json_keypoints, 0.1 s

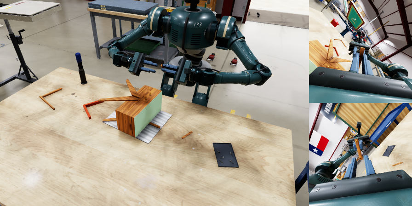R 443 -54 338, 0 100 0, 77 0 -64, 24. L 459 10 360, 1 -100 0, -77 0 64, 10. Base. Camera 1320 350 860, -72 -33 -61, -42 91 1
{"right": {"points": [443.2, -173.7, 337.8, 426.7, -53.7, 351.8, 460.2, -53.7, 323.9]}, "left": {"points": [458.2, 129.8, 359.7, 447.5, 9.7, 369.3, 470.5, 9.8, 350.1]}, "base": [0.0, 0.0, 0.000]}

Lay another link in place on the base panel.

{"right": {"points": [442.8, -154.0, 337.7, 426.4, -34.0, 351.8, 459.9, -34.0, 323.9]}, "left": {"points": [458.3, 129.9, 359.7, 451.3, 9.8, 366.1, 466.7, 9.9, 353.3]}}
